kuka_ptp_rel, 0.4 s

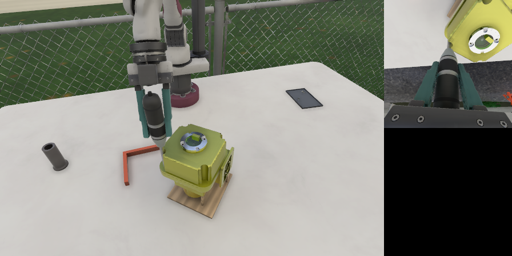R joints 15 26 83 -11 54 -19, 518 -131 263, 42 -7 -91, 21 98 2, 36. Camera 866 -125 561, -74 15 -65, 22 97 -4

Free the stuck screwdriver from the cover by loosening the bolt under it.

GRIP(0.0)
